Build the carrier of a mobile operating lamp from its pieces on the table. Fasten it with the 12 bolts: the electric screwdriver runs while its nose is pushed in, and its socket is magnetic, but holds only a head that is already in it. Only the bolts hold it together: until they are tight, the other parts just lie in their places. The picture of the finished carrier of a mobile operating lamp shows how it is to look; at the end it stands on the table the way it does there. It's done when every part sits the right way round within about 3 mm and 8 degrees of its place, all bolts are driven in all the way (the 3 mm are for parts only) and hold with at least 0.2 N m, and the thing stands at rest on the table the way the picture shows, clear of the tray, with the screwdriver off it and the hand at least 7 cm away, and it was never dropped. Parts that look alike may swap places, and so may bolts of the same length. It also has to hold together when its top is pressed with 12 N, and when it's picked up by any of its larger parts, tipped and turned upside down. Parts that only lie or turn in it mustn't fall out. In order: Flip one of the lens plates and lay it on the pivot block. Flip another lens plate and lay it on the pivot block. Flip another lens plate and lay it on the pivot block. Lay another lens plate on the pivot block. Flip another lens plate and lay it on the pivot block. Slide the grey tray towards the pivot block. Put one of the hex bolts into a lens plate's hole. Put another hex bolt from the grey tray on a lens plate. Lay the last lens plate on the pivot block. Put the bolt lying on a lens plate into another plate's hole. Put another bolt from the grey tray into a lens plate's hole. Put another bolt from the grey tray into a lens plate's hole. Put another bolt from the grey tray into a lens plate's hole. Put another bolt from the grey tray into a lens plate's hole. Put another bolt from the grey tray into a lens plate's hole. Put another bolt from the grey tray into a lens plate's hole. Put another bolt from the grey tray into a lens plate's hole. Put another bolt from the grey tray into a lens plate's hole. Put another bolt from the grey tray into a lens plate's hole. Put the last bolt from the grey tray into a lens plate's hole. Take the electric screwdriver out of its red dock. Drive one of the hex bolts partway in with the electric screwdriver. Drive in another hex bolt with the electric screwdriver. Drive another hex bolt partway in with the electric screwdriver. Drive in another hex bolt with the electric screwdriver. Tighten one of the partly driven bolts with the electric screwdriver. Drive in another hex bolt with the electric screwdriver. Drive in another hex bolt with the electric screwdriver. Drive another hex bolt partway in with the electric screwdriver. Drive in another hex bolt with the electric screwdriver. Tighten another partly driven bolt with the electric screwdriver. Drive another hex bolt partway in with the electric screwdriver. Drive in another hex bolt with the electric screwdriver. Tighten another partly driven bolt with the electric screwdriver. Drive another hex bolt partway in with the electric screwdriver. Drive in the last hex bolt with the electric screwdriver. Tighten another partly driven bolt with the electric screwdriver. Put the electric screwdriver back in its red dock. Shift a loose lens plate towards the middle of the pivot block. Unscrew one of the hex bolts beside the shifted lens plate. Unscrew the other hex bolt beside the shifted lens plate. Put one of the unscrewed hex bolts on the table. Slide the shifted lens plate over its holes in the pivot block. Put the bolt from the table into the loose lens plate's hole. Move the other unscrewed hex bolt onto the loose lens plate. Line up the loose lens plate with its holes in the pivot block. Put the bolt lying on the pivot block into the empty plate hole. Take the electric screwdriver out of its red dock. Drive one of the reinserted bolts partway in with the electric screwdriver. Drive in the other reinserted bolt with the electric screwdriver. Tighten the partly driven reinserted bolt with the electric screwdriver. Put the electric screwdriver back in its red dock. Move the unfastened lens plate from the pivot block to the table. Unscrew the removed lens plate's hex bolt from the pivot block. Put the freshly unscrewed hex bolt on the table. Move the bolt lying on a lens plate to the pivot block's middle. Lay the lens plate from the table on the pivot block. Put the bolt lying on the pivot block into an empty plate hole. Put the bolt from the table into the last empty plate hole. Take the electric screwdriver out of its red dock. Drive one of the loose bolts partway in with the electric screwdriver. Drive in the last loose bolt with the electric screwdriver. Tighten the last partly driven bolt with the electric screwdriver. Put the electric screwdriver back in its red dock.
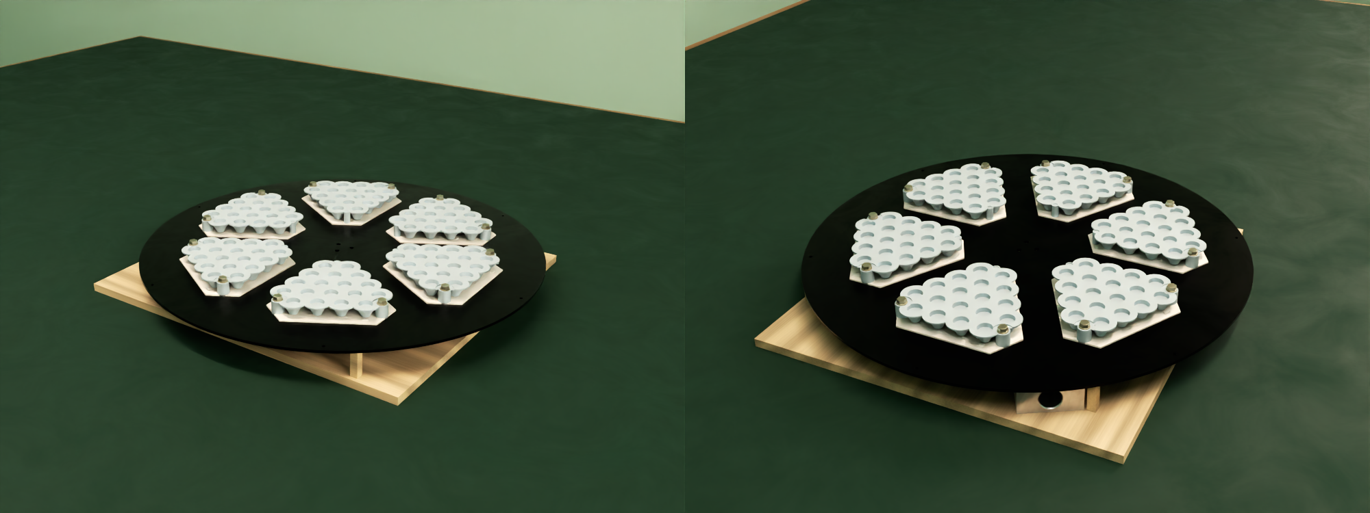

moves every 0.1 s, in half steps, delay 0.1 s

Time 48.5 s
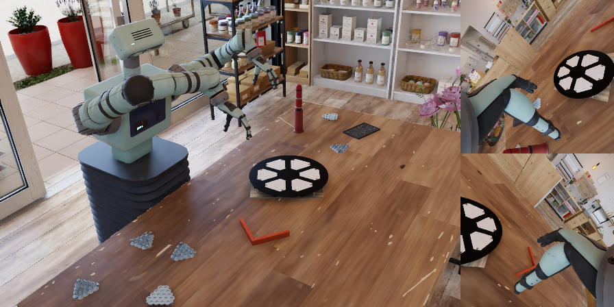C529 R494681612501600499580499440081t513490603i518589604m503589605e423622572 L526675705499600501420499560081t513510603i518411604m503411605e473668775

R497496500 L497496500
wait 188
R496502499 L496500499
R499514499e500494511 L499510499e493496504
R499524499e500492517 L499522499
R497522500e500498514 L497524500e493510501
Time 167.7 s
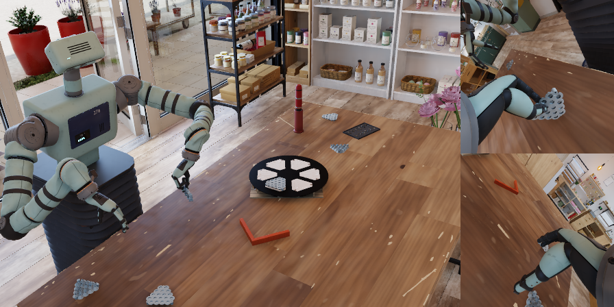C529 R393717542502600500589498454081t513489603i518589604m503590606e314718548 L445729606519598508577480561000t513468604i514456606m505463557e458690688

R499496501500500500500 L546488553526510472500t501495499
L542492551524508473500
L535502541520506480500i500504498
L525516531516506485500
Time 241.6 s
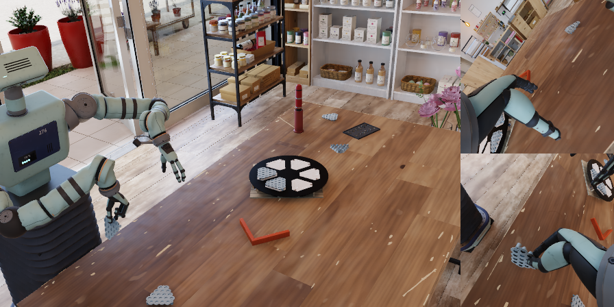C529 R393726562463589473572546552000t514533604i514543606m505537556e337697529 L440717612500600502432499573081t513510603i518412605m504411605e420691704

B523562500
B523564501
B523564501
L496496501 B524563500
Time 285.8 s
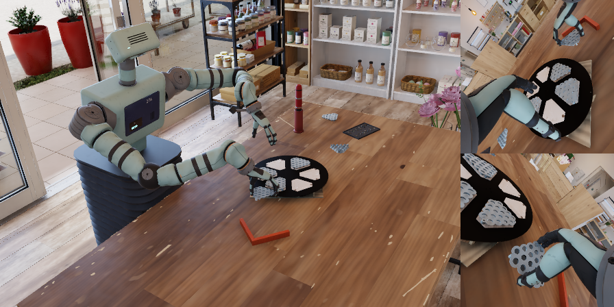C529 R518736604503600500600497492068t513499604i518581605m504578605e426707597 L526717668500600502431499572081t513511603i518411604m503411605e507684761

B519557499
B518555499
B516550500
Rt500503501 B514542500
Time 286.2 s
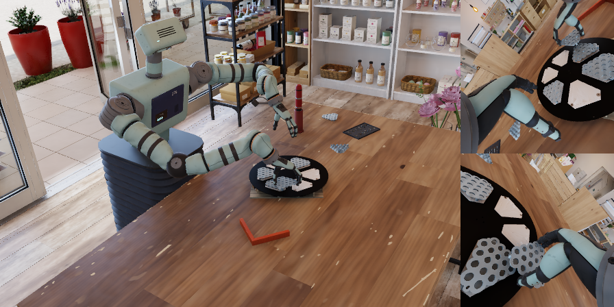C529 R540736619503600500600497491068t512499604i518581605m504578605e446707611 L547717683500600502431499572081t513511603i518411604m503411605e527684776

B511532500
B507520500
Rt501503500
hold
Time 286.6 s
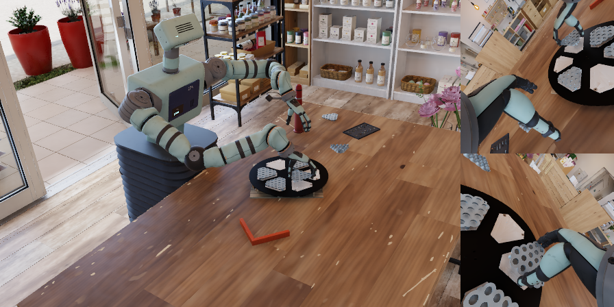C529 R551736626503600500600497491068t512499605i518581605m504578605e454707616 L558717691500600501431499572081t513511603i518411604m503411605e536684781

hold
hold
hold
Rt500502501
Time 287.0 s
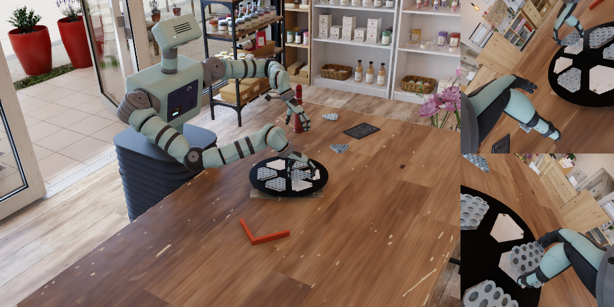C529 R550736626503600500600497491068t513499604i518581605m504578605e454707617 L557717690500600502431499572081t513511603i518411604m503411605e536684781

hold
hold
hold
hold
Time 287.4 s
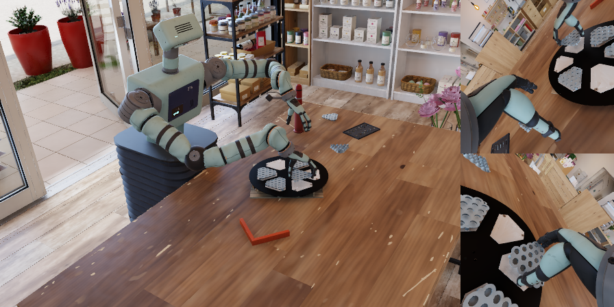C529 R550736626503600500600497491068t513498605i518581605m504578605e454707617 L557717690500600502431499572081t513511603i518411604m503411605e536684781

hold
hold
Rt499503500
hold
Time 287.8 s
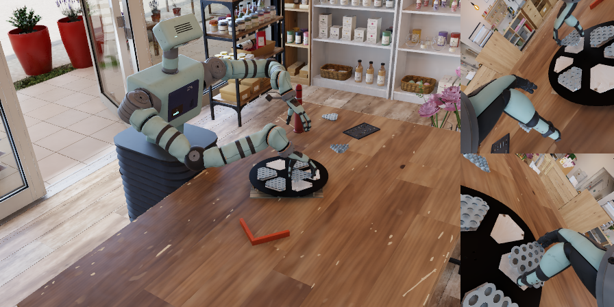C529 R550736626503600500600497491068t513498605i518581605m504578605e454707617 L558717690500600502431499572081t513511603i518411604m503411605e536684781

hold
Rt500503500
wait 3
R496498499
R496502499
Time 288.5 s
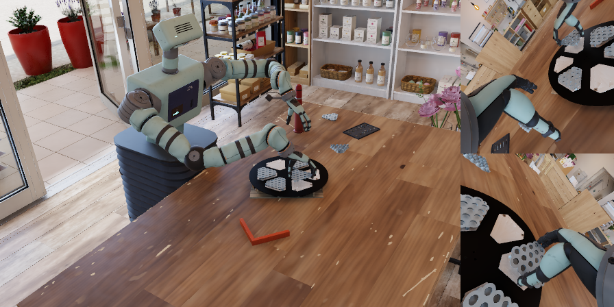C529 R550736626503600500600497491068t512499604i518581605m504578605e454707617 L557717690500600502431499572081t513511603i518411604m503411605e536684781

R497504497
R499506499503500500500
R497508500
R497508500
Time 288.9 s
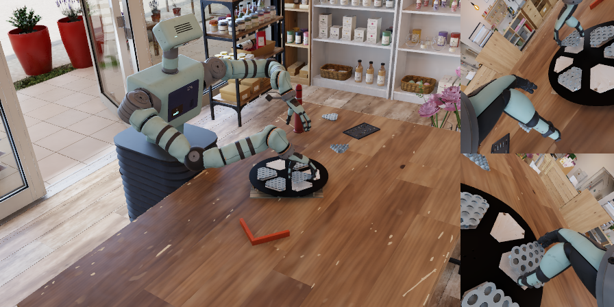C529 R550738625503600501600497491068t512499604i518581605m504578605e454707617 L557717690500600502431499572081t513511603i518411604m503411605e536684781

R499508499503500500500
R496506499t501502500
R496506499
R496506499
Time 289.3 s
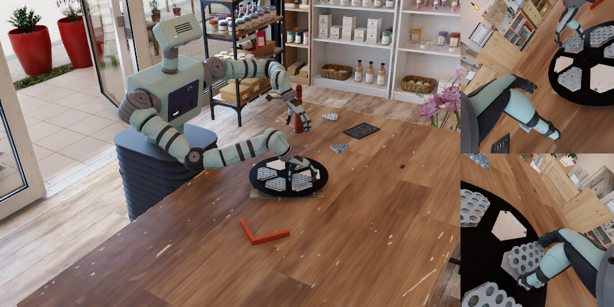C529 R550740625503600502600497491068t513499604i518581605m504578605e454708617 L557717690500600502431499572081t513511603i518411604m503411605e536684781

R497506500
R499506501
R499508501
R497508500
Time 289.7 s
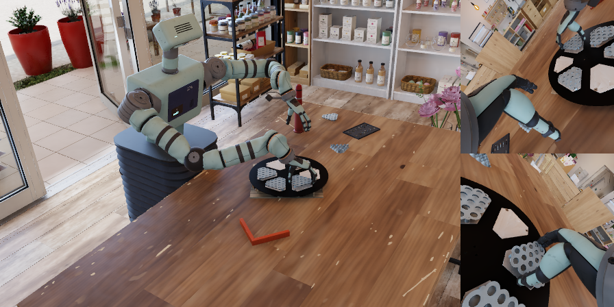C529 R550743625503600502600497491068t513499604i518581605m504578605e454709618 L557717690500600502431499572081t513511603i518411604m503411605e536684781

R497506500
R497504503
R496504501m500499500
R497496500
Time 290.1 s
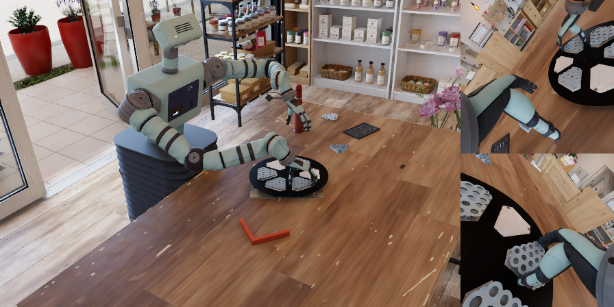C529 R550744625503600502600497491068t513499604i518581605m503578605e454709618 L557717690500600502431499572081t513511603i518411604m503411605e536684781

Rt499502501
Rm500498500
Rm500499500
Rt500504500i500497500m500498500
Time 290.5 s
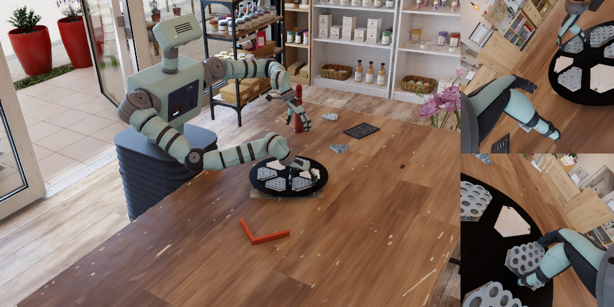C529 R550744625503600502600497491068t513498605i518580605m503578605e454709618 L557717690500600502431499572081t513511603i518411604m503411605e536684781

hold
hold
Rt500502500i500499500m500499500
R496496501t500500501i499500500m500501500
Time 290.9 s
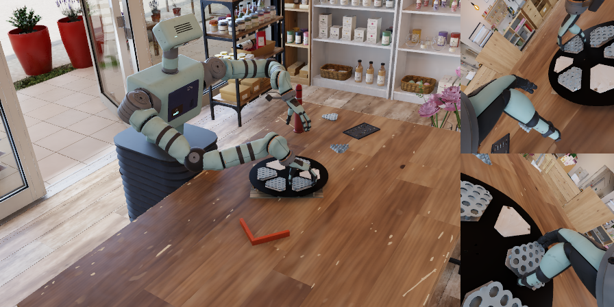C529 R550744625503600502600497491067t513499604i518580605m503578605e454709618 L557717690500600502431499572081t513511603i518411604m503411605e536684781

Rt500499500i500501500
Rt500498500i500502500m500502500
Rt500498500i500503500m500503500
Rt500497500i500503500m500503500
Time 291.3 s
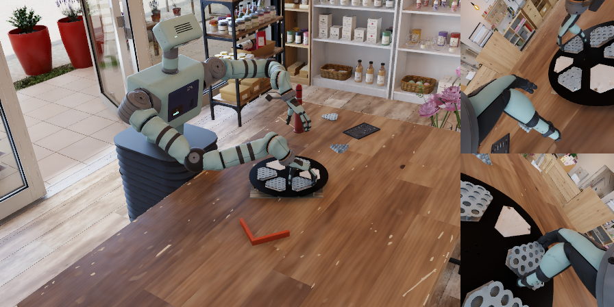C529 R550744625503600502600497491071t512497604i518582605m503579605e454709618 L557717690500600502431499572081t513511603i518411604m503411605e536684781

Rt500493499i500506500m500510500
R496494501i500506499
R496492501
R497494500
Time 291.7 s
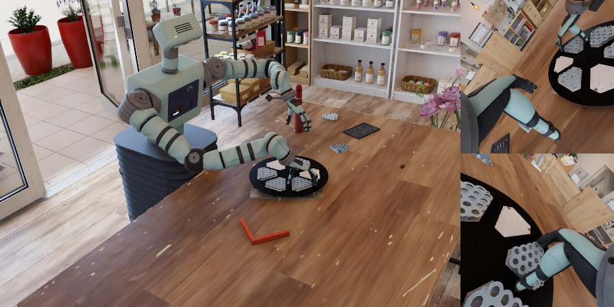C529 R550744625503600502600497491081t512490604i518588604m503589605e454709618 L557717690500600502431499572081t513511603i518411604m503411605e536684781

hold
R497496500
R497494500
hold
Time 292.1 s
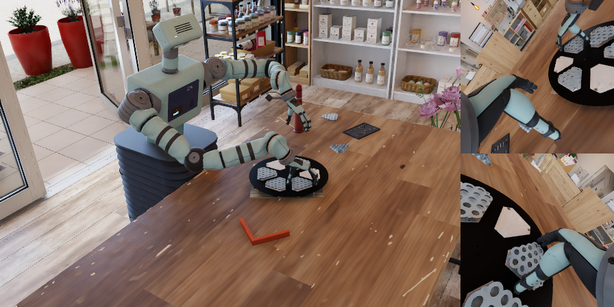C529 R550744625503600502600497491081t512490603i518589604m503590605e454709618 L557717690500600502431499572081t513511603i518411604m503411605e536684781

R497496500
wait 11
R497494500
R497490500
R497476500
R496458499
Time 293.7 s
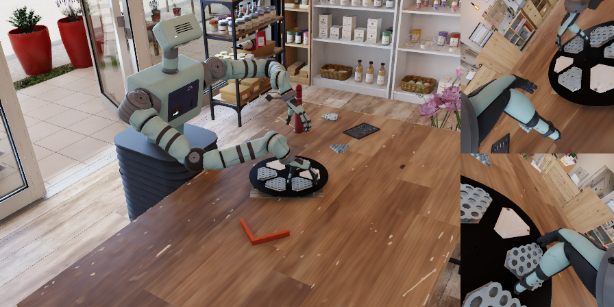C529 R550742625503600502600497491081t512490603i518589604m503590605e454708618 L557717690500600502431499572081t513511603i518411604m503411605e536684781

R483450491
R466448483501504501500
R445454473501508501500
R425464464500510500500
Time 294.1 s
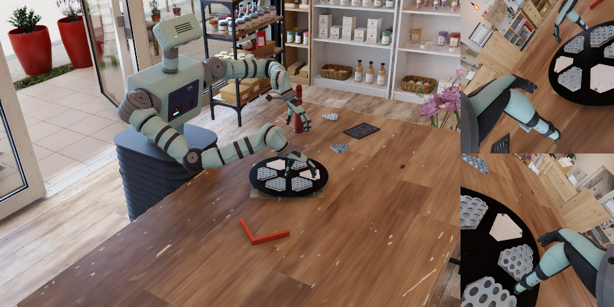C529 R545732623503600502599497489081t512490603i518589604m503590605e450709612 L557717690500600502431499572081t513511603i518411604m503411605e536684781

R416474459500512500500
R414482458500514503500
R414484458500512503500
R413480457500512503500
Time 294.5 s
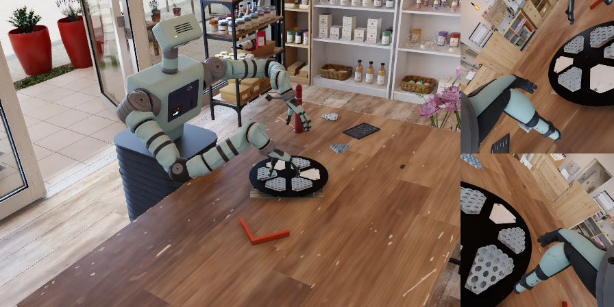C529 R528727614503600502598497480081t512490603i518589604m503590605e436714604 L557717690500600502431499572081t513511603i518411604m503411605e536684781

R411480455500514503500
R413482454500514503500
R416484454500512503500
R417486455500512503500
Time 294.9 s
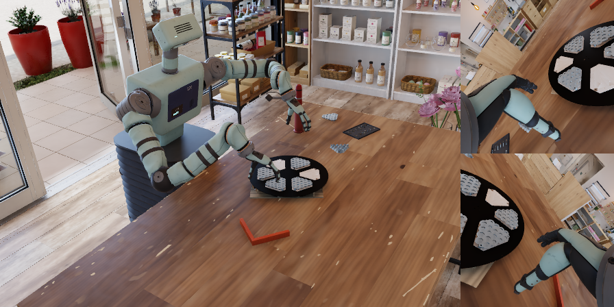C529 R509723604503600501595497470081t512490603i518589604m503590605e421716596 L557717690500600502431499572081t513511603i518411604m503411605e536684781

R416484457500512503500
R413482457499514501500
R413482459499514501500
R416482462500512503500e428488487
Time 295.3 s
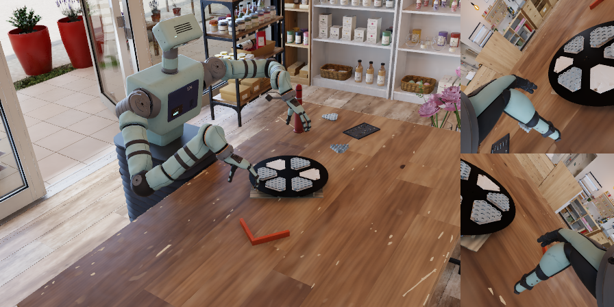C529 R491720594503600500592497461081t512490603i518589604m503590605e403714590 L557717690500600502431499572081t513511603i518411604m503411605e536684781

R432484471501508501500
R454490481501506501500
R475496488500504503500
R490496496
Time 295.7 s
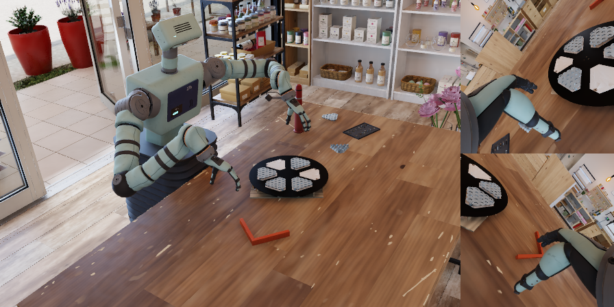C529 R478718589503600500590498456081t512490603i518589604m503590605e393712589 L557717690500600502431499572081t513511603i518411604m503411605e536684781

hold
hold
R499498501
hold
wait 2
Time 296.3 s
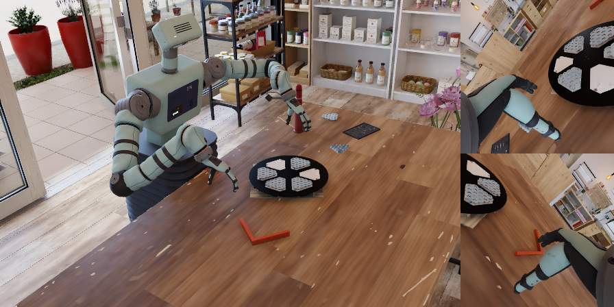C529 R478718588502600500590498455081t512490603i518589604m503590605e393712589 L557717690500600502431499572081t513511603i518411604m503411605e536684781

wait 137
Ri499500500
Ri498500500m500491501
Ri497500500m500471494
Ri496500500m501453476
Ri496499500m502458463
Rm501476467
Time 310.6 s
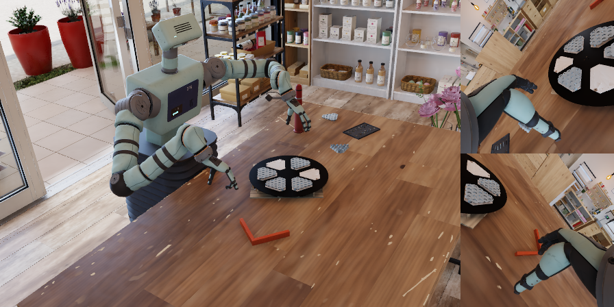C529 R478718588502600500590498455065t512490603i515589604m505545585e393712589 L557717690500600502431499572081t513511603i518411604m503411605e536684781

Ri498500500m500492481
Rm501498491
Rm500499495
hold
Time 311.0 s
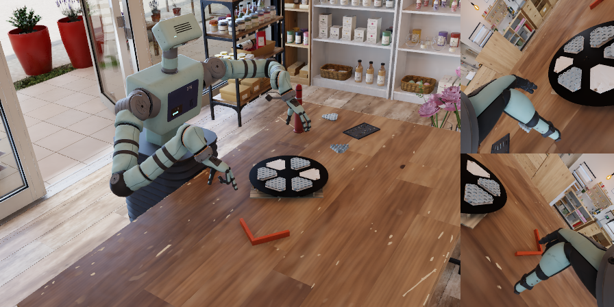C529 R478718588502600500590498455061t512490603i513589604m505537564e393712589 L557717690500600502431499572081t513511603i518411604m503411605e536684781

hold
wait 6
B498501502
B492503512
B483506527
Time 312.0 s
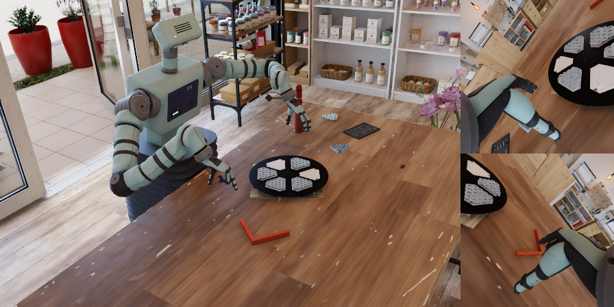C529 R479718589502600500590499456060t512490603i513589604m505536563e394712590 L557717691500600502431499572081t513511603i518411604m503411605e534684785

B473510541
B464513553
B458514562
B455514567
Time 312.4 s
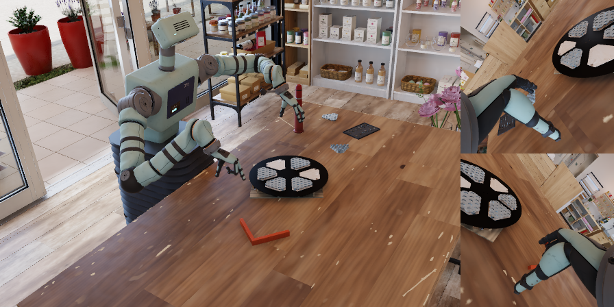C529 R487718611502600500595498469060t512490603i513589604m505536563e404711601 L551717723500600502421499562081t513511603i518411604m503411605e512683815

B454515569
B456515566
B461513559
B467511550
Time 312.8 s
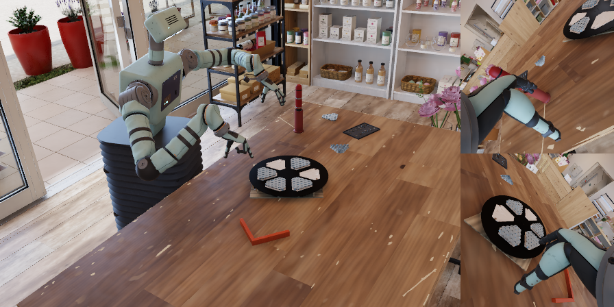C529 R494717644502600500599498489060t512490603i513589604m505536563e415712617 L533717767500600501410499544081t513511603i518411604m503411605e477684848

B476509537
B486505521
B496503506
B505505496
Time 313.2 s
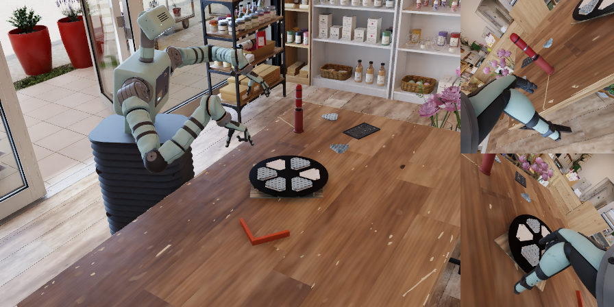C529 R494717660502600500600498499060t512490603i513589604m505536563e418712624 L521717786500600501406499535081t513511603i518411604m503411605e463684858

B511512488
B517519482
B523526477
B529533472
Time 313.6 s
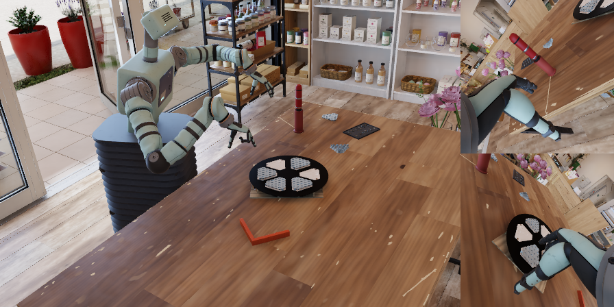C529 R498718660502600501600498495060t512490603i513589604m505536563e421712629 L530717784500600502408499539081t513511603i518411604m503411605e477684861

B534538467
B538542463
B541545461
B543547459
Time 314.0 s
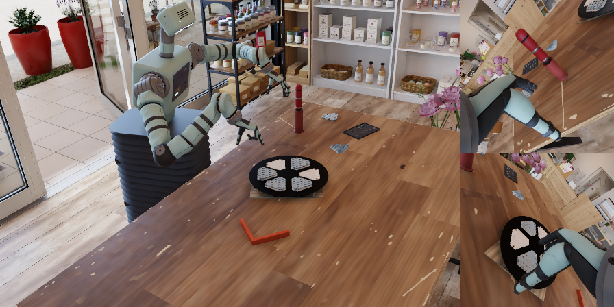C529 R507718662502600500599498484060t512490603i513589604m505536563e428712640 L553717783500600502413499549081t513511603i518411604m503411605e510684864

B544548457
B545550456
B545549457
B543547459
